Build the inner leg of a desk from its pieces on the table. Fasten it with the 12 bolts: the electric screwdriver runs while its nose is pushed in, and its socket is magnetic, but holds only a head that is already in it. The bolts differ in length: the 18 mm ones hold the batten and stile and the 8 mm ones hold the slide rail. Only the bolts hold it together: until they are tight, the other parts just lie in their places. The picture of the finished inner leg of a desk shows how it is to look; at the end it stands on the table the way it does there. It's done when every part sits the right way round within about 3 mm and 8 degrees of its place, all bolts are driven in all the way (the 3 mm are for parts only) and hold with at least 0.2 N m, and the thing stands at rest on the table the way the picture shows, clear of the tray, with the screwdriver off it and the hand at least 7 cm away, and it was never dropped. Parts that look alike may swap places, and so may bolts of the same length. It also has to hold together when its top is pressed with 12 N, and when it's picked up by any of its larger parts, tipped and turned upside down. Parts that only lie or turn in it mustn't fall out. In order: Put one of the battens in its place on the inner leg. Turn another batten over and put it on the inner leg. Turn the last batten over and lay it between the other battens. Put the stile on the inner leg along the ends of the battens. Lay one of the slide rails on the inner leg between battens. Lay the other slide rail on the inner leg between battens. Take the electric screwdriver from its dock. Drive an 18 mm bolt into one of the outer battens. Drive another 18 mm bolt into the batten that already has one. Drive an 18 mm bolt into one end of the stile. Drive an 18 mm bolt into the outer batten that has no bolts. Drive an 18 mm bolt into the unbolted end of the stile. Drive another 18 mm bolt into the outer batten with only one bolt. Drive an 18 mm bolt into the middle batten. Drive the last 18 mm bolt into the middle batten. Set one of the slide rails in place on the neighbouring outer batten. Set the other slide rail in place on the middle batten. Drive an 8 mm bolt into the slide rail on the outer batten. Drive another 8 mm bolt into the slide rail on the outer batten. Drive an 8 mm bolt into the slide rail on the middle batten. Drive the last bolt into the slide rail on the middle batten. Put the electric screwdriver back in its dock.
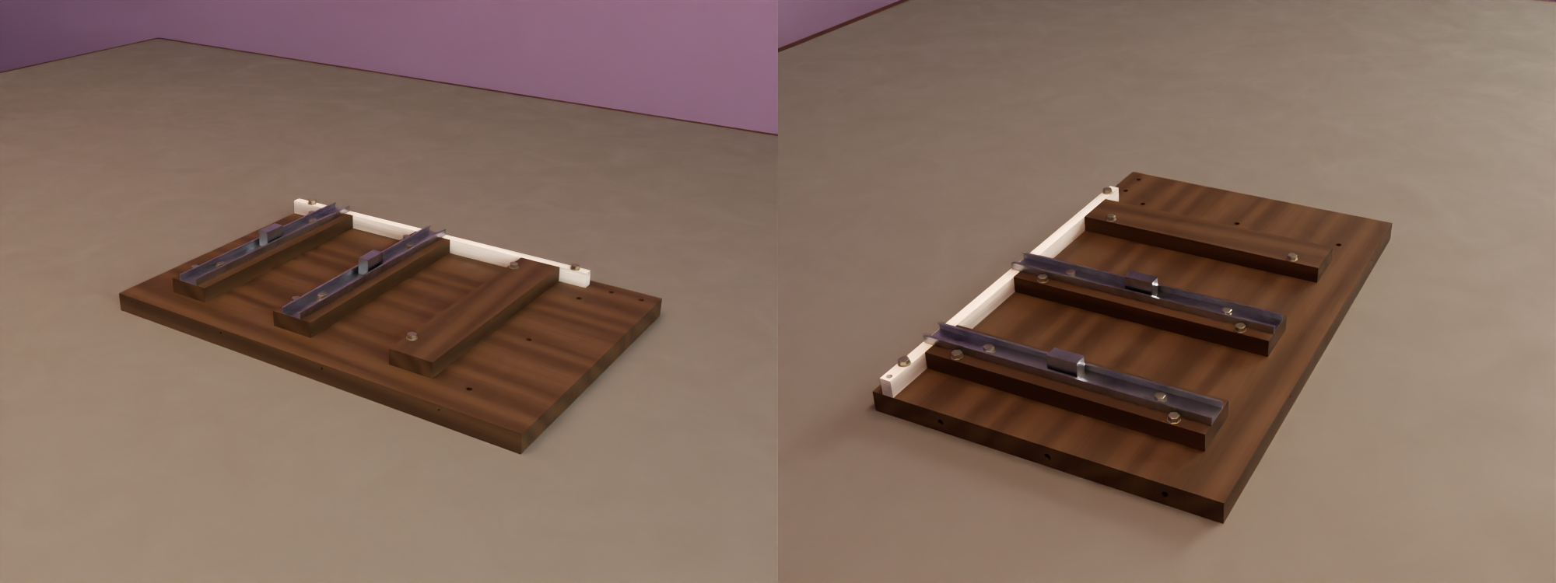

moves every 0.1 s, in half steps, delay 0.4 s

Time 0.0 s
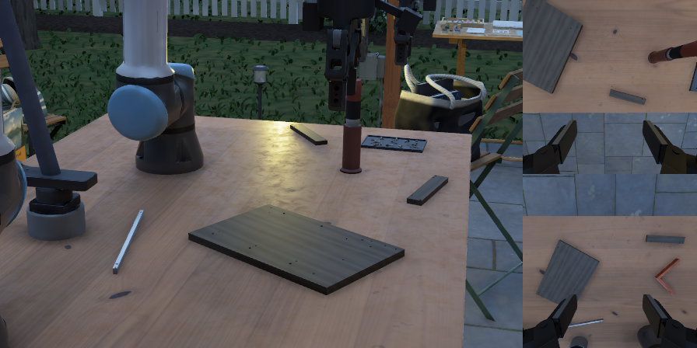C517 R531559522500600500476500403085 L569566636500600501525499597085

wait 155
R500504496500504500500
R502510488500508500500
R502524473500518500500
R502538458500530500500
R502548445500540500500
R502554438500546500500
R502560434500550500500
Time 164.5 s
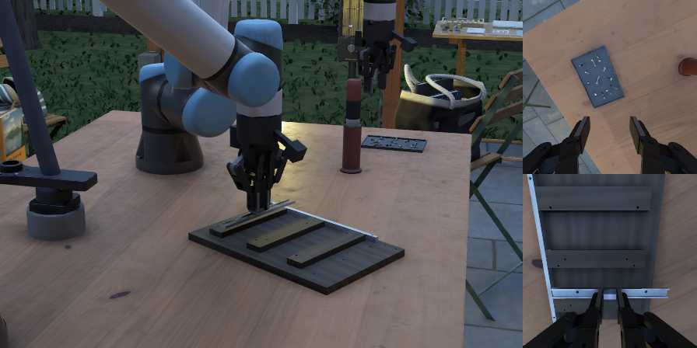C517 R503619588500600500431500428017 L572601739500600500436500423055

R498530501
R498524501
R500518500
R500514500
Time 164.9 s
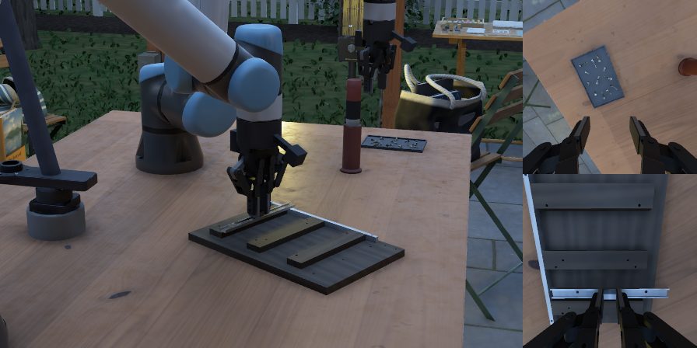C517 R503621588500600500431500428017 L572600739500600500436500423055

R500506500
R500502500
hold
hold
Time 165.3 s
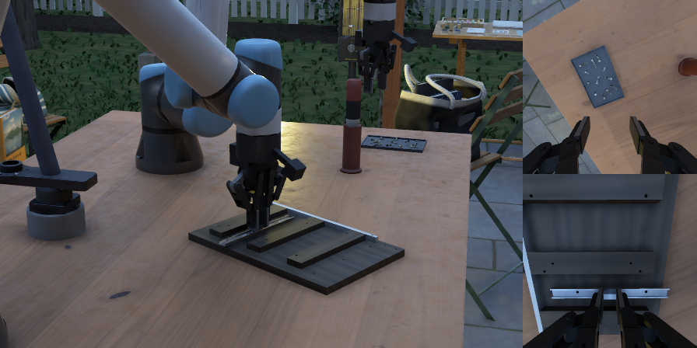C517 R503627588500600500431500428017 L572600739500600500436500423055

hold
hold
hold
R500502500500500500515
R500502500500500500513
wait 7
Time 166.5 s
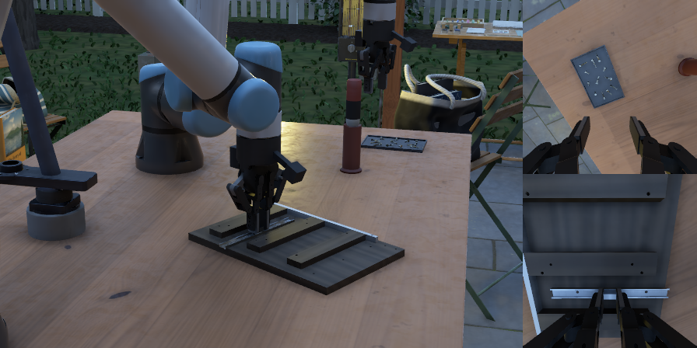C517 R503628588500600500431500428022 L572600739500600500436500423055

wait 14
R500498500
R502494499
R501484497
R498470496
R495460489500500500524
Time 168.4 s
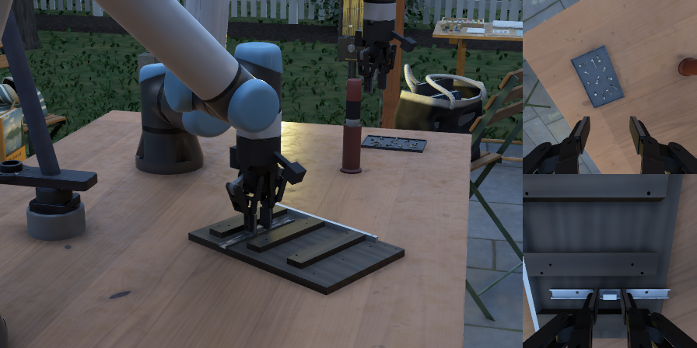C517 R503628588500600500431500428030 L572600739500600500436500423055

R491460473
R484468452500502500500
R478482429
R472494410500502500500
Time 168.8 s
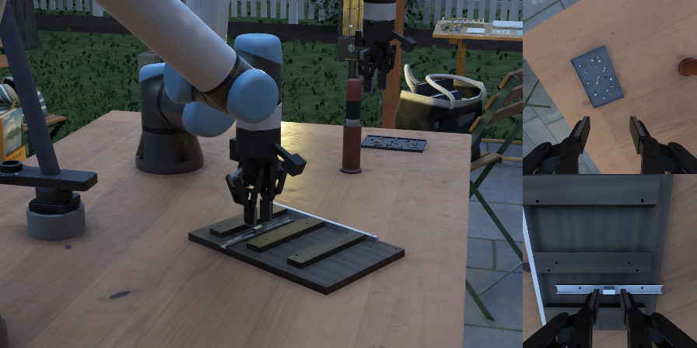C517 R503623588501600500431500428030 L572601739500600500436500423055

R470498400499502503500
R470500400498504501500
R469500402
R470500404498502501500
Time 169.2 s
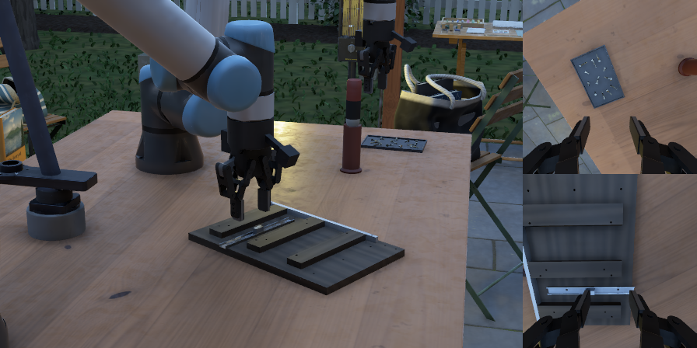C517 R499618575501600500430501429054 L572601739500600500436500423055

R469502402
R469502402498504501500
R466502401
R466500401496504502500
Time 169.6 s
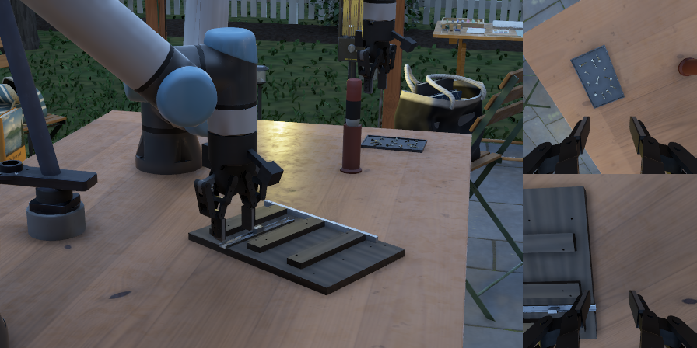C517 R493617554501600501428501430054 L572601739500600500436500423055

R466500401
R468500400496502502500
R470502400498502501500
R470502400498504501500
